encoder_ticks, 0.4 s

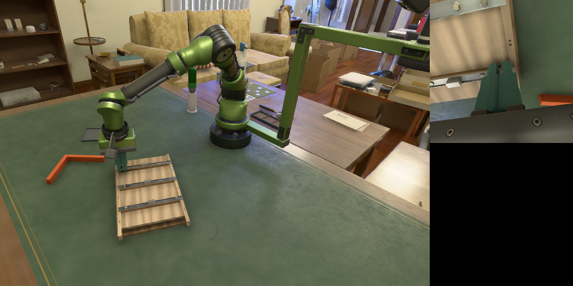R joints -33 47 -48 92 9 70 74, 451 -31 818, -7 -14 -99, 91 -43 0, 5. Camera 721 629 1331, -60 -60 -53, -73 69 5
1673,2583,1497,3099,2156,2839,2890,5

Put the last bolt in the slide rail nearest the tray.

1671,2584,1498,3100,2157,2838,2892,0
